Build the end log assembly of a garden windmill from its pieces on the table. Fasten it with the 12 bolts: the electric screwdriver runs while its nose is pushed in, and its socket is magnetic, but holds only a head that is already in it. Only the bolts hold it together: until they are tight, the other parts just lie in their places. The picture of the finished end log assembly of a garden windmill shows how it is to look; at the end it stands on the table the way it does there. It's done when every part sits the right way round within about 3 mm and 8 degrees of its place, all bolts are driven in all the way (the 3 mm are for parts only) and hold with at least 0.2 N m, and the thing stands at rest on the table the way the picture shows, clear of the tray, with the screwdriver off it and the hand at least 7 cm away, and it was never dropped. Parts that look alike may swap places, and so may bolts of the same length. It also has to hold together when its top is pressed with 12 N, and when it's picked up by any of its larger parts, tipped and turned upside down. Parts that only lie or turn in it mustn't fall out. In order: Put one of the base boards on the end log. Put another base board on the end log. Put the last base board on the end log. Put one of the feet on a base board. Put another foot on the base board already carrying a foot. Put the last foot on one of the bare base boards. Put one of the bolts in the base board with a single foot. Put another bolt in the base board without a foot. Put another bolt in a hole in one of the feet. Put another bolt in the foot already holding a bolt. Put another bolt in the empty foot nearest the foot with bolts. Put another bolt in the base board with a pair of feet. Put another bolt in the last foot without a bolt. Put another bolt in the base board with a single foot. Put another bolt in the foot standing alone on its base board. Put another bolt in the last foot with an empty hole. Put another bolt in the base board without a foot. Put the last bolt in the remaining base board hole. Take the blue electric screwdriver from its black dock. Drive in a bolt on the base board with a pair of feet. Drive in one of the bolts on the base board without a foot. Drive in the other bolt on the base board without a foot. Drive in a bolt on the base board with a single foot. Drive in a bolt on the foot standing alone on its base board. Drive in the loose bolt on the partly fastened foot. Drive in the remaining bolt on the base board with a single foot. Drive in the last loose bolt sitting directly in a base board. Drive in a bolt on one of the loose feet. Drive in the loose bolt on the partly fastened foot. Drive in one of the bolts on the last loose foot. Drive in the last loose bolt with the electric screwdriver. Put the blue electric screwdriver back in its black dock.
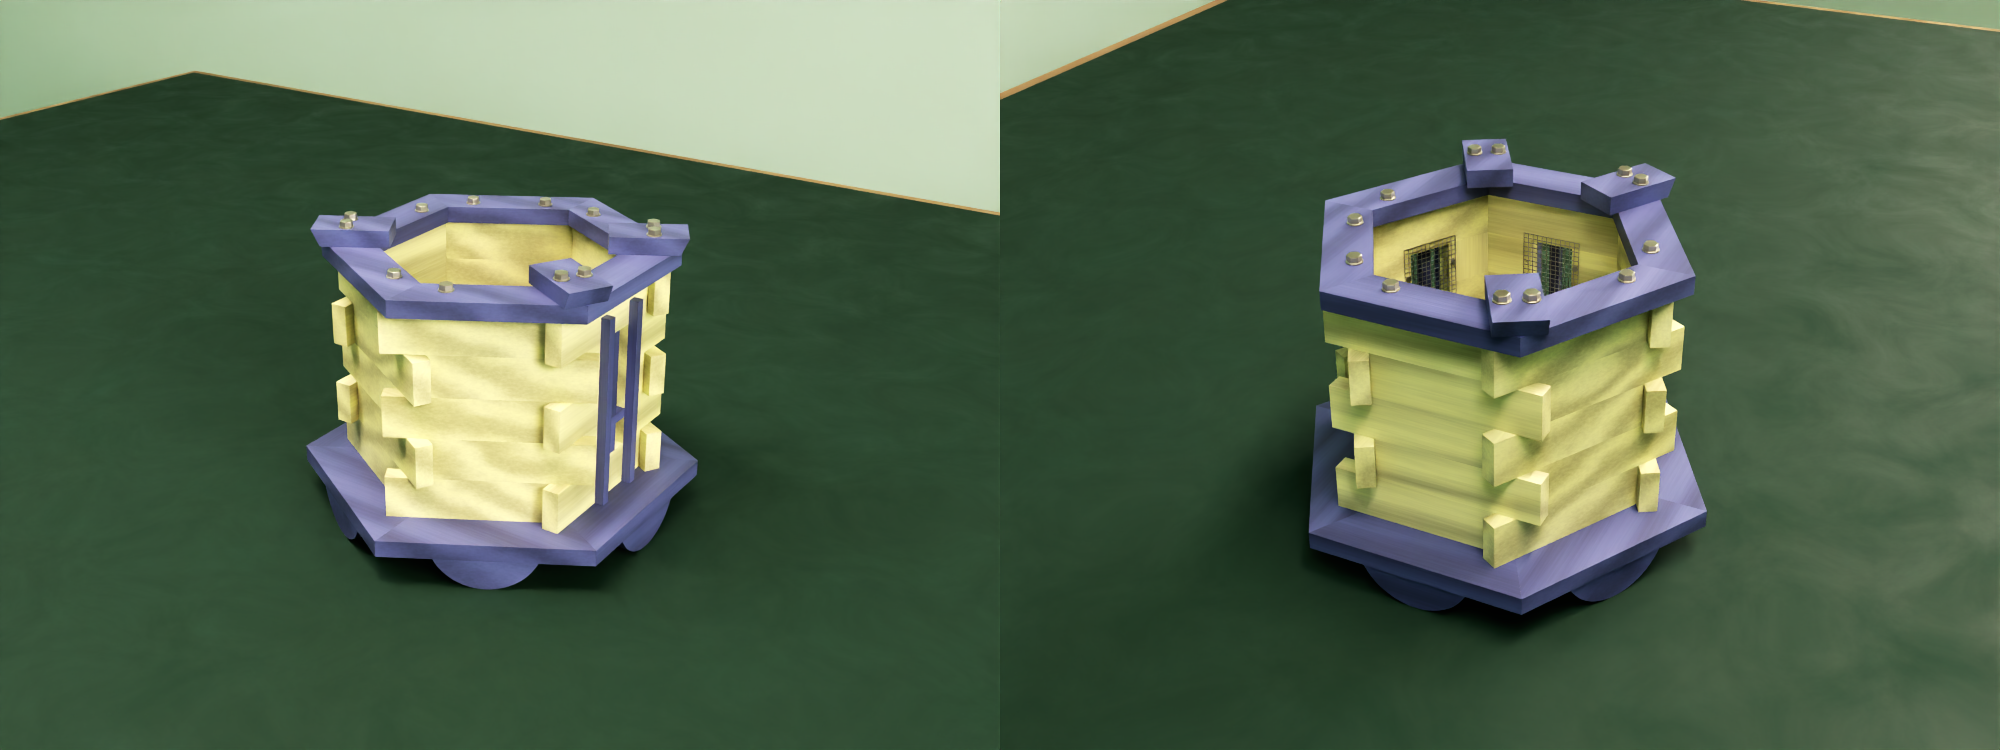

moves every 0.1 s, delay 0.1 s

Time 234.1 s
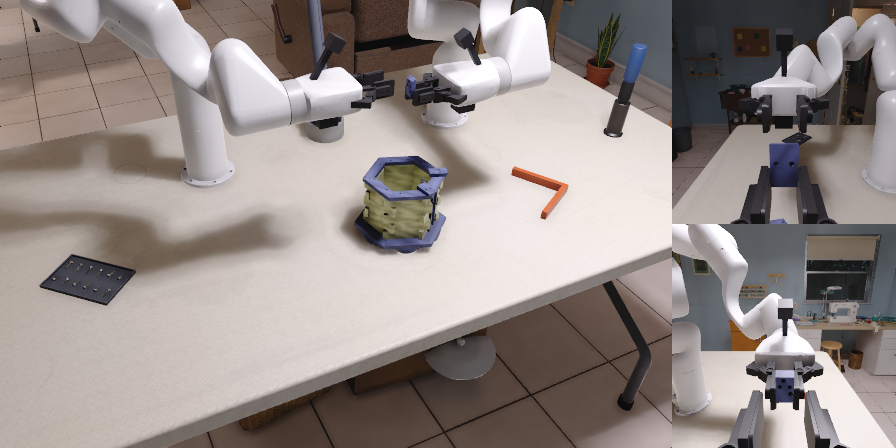C538 R520624504591500542542500409032e381581528 L536632512409500459459500591019e576564618

hold
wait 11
R495502498502500502500 L499502499501500497500
R485507495505501507500 L497505498502501492500
R473513492509503514497 L494508496504502485500
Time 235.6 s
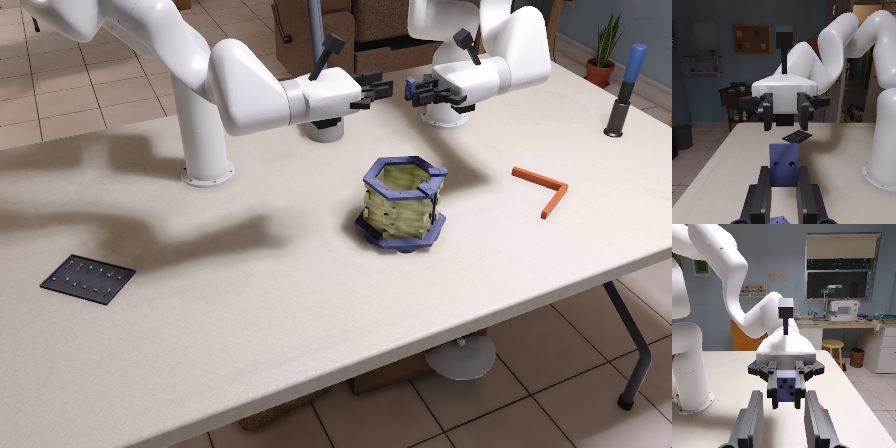C538 R518625504591501542542502409032e381581529 L536633511409503459459500591019e576564618

R464517490512504519500 L491512495505502479500
R457520488514504523495 L489514494506502474500
R453521487515504524500 L489515494506502472500
R451522487515505524500 L490514493506502472500
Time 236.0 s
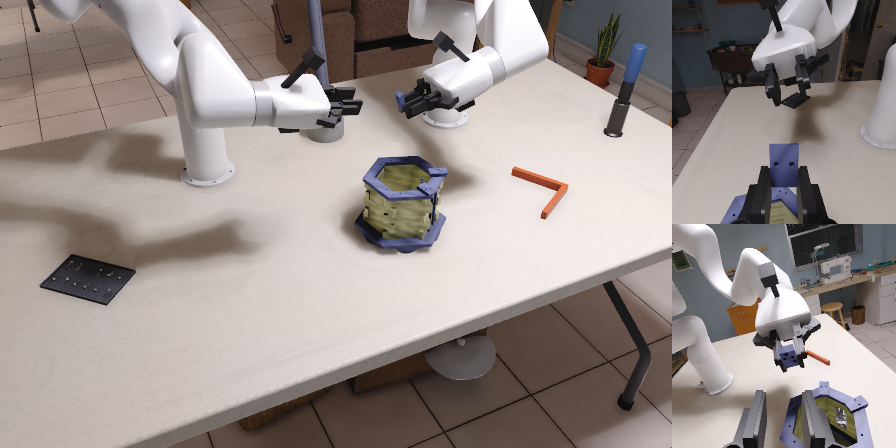C538 R503632500590519538533528410027e378579543 L532638509413533463463505593019e576564622

R451523488515506524500 L490515494506502472500
R453522489514507523496 L491515494506502473500
R453522489514508523500 L490515493506504473500
R453522490513510523500 L490515493507504474500
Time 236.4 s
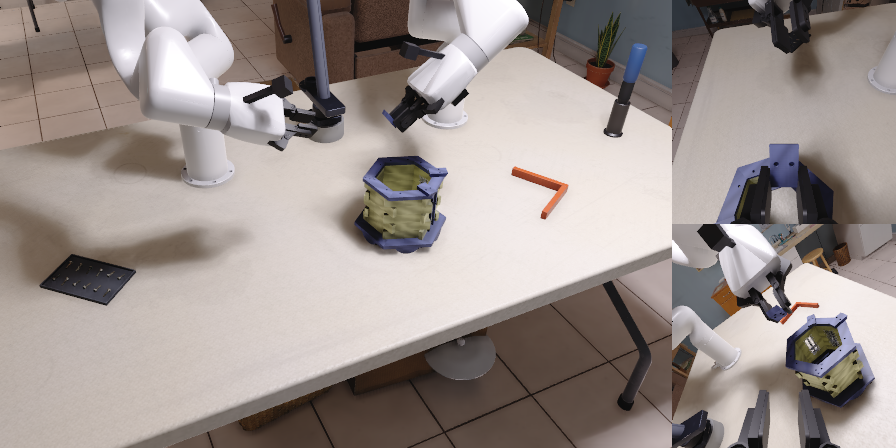C538 R483641495585540535510554416023e381576557 L528644507431566471469510595019e574564622

R453521489512511523500 L490514494508505474500
R452521488512512523496 L490514494508505474500
R451522488512513523500 L491515494509505474500
R451523488511514523500 L491515494509505474500
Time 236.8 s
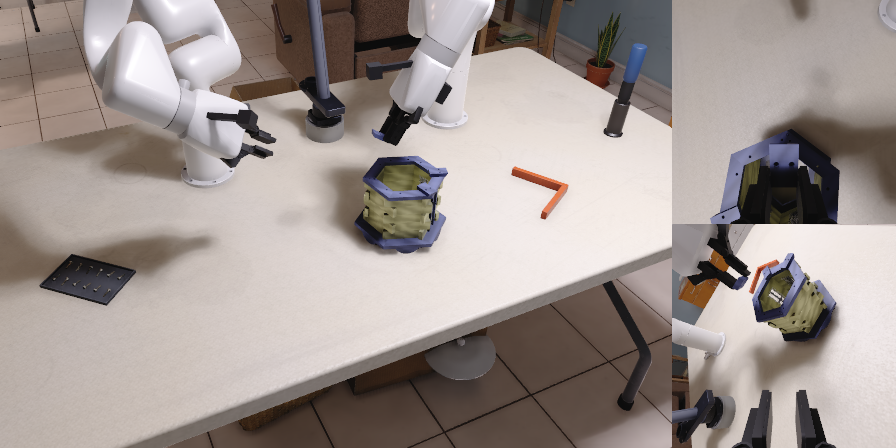C538 R463650490574560531477566428019e388573565 L524650504458589484480508598019e570564615

R452522487510515522500 L491514494509506474500
R451521487509517521496 L491515495508505476500
R451521487507518520500 L494514496507504480500
R451521486506518520500 L498515496505503487500
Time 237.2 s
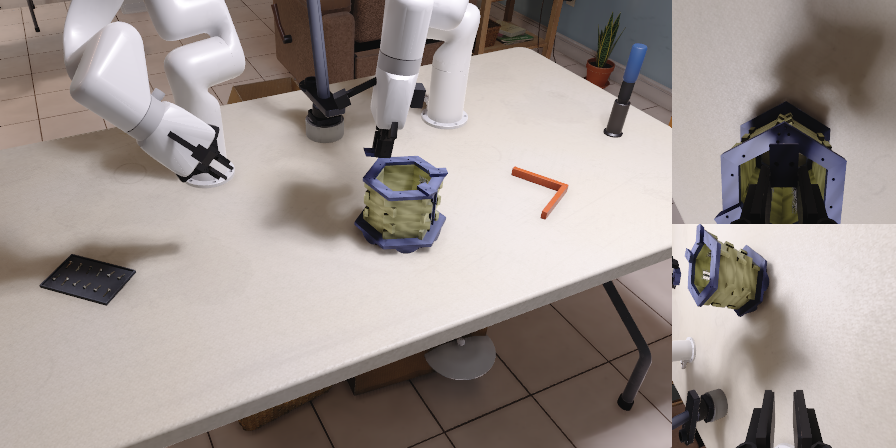C538 R443659485560576524443563447015e396570568 L520656502491600497488502599019e564567602

R452522485506519521500 L498517499503502493500
R451522485505520521496 L499516500
R453520486504521519500 L499508501
R451520486502522518500
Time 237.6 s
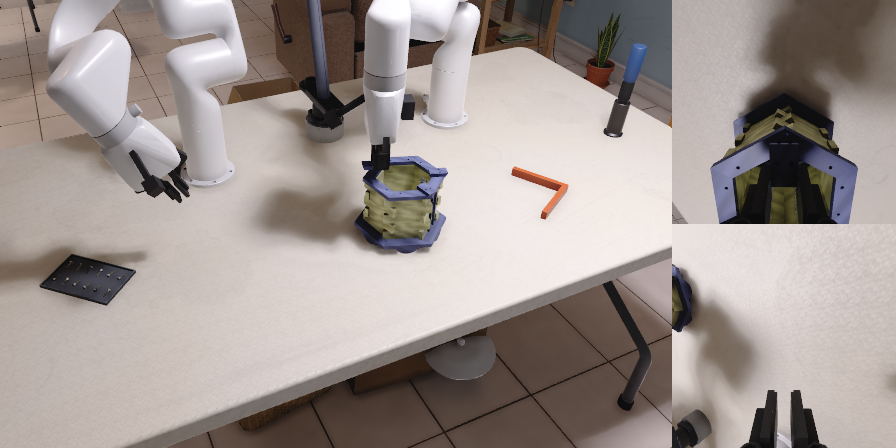C538 R424668479543589517416546471011e403567566 L520662501500600501491499600019e561570595

R452521487501522518500
R451521487500523518500
R453521487499523517500
R452521487498523517500
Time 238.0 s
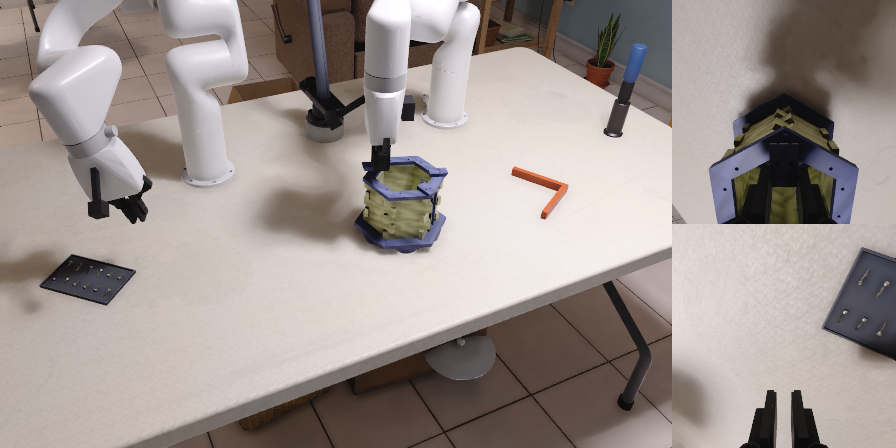C538 R404676474524597508403524502011e409565561 L520662501500600501491499600019e561570595

R454521488497522517500
R460518490497519515500
R470514492498515511500
R481509494498509507500
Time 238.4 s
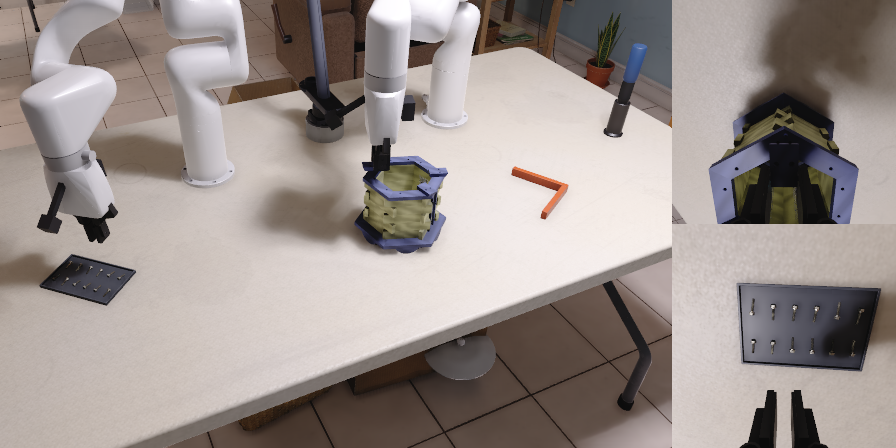C538 R386684470505600501405504530011e413564552 L520662501500600501491499600019e561570595

R490504496499504504500
hold
hold
hold
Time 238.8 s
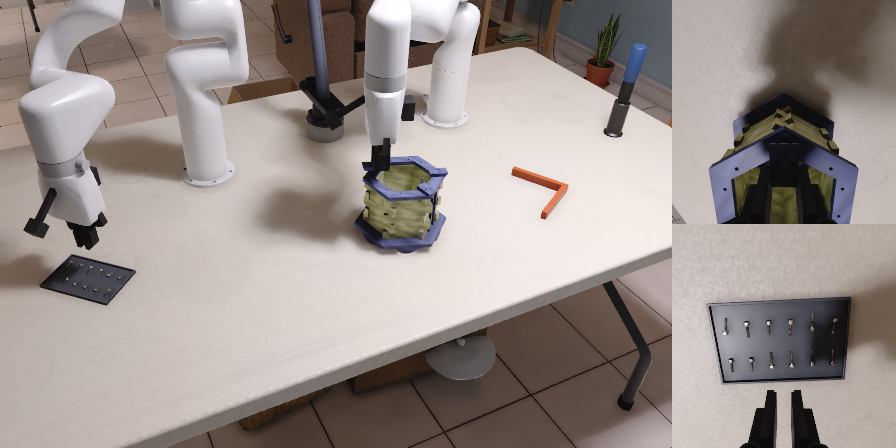C538 R382686468500600500407500536011e415564548 L520662501500600501491499600019e561570595

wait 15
L500501500
L500503500
L500505500
L500505500
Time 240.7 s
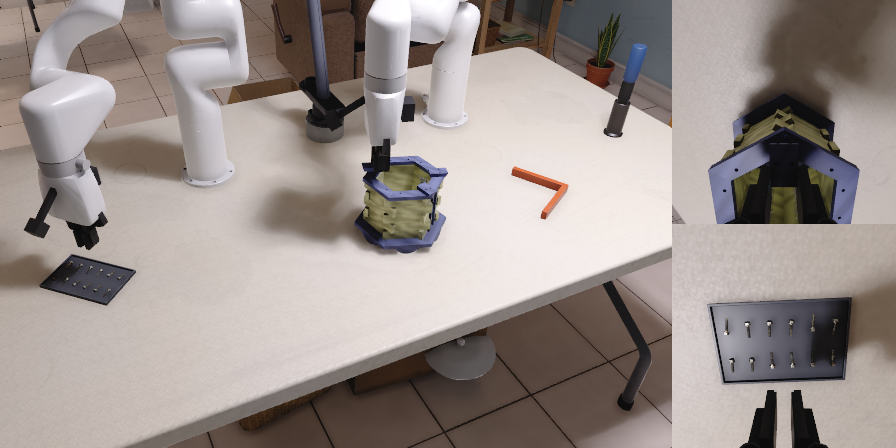C538 R383686468500600500407500536011e414564548 L520663501500600501491499600019e561570595

L500505500
L500505500
L500506500
L499505500
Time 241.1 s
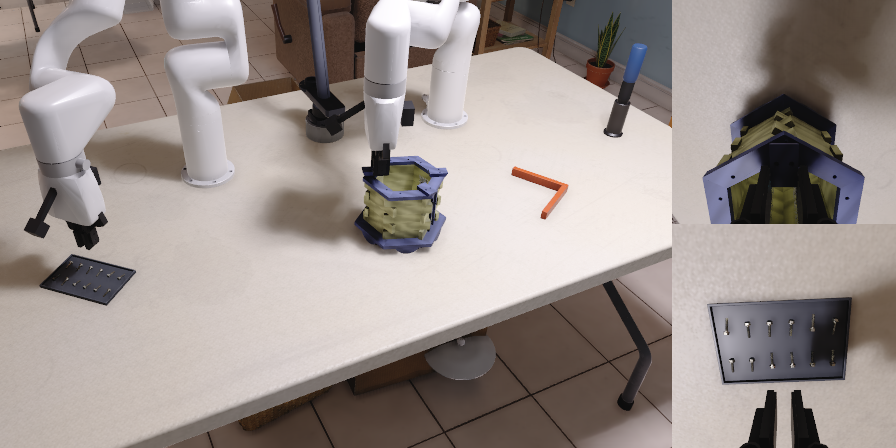C538 R383686468500600500407500536011e414564548 L520665501500600501491499600019e560571594

L499505501
L499505501
L500503500
L500503500
